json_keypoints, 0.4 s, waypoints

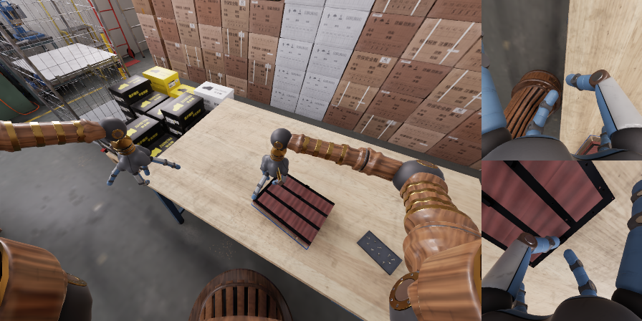R 602 -153 93, 0 0 -100, 67 74 0, 18, tips 0 -19 179, 138 0 164, 0 19 178, -138 0 164. L 570 436 166, -1 1 -100, 95 31 0, 28, tips 0 24 179, 146 0 157, 0 -24 179, -146 0 157. Base. Head 0 50. Camera 114 2 834, 64 0 -77, 0 -100 0
{"right": {"points": [601.7, -152.6, 213.5, 588.8, -166.7, 93.4, 614.6, -138.4, 93.5], "thumb": [0.0, -19.0, 178.7], "index": [137.8, -0.1, 164.1], "middle": [-0.1, 18.8, 178.3], "ring": [-138.2, -0.1, 163.6]}, "left": {"points": [570.3, 435.0, 285.9, 592.3, 443.0, 165.8, 546.9, 428.4, 166.0], "thumb": [0.0, 23.8, 178.7], "index": [145.6, -0.1, 157.5], "middle": [-0.4, -23.5, 178.6], "ring": [-145.6, -0.1, 157.2]}, "base": [0.0, 0.0, 0.000], "head": [0.001, 0.874]}

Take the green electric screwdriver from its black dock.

{"right": {"points": [602.1, -152.3, 236.8, 585.7, -170.1, 116.8, 618.1, -134.5, 116.8], "thumb": [0.0, -24.0, 178.7], "index": [144.8, -0.1, 158.1], "middle": [-0.1, 23.8, 178.4], "ring": [-145.2, -0.1, 158.6]}, "left": {"points": [570.2, 435.1, 286.1, 592.2, 443.0, 166.0, 546.7, 428.5, 166.2], "thumb": [0.0, 23.9, 178.7], "index": [145.1, -0.1, 158.1], "middle": [-0.4, -23.6, 178.6], "ring": [-145.1, -0.1, 157.8]}, "base": [-0.1, 0.1, 0.001], "head": [-0.002, 0.875]}
